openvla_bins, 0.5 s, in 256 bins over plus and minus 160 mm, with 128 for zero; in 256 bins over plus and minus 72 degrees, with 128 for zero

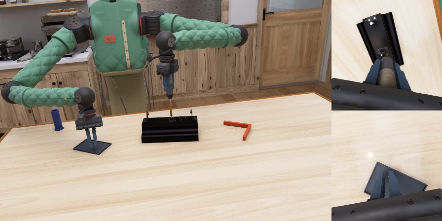R -321 146 1229, 13 98 15, -97 15 -17, 11. L 15 -105 1273, 7 91 40, 55 -37 75, 31. Base. Camera 635, -8 -92 -39

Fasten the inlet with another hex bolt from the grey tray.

128 128 128 128 128 128 25 129 128 130 128 128 128 48 128 128 128
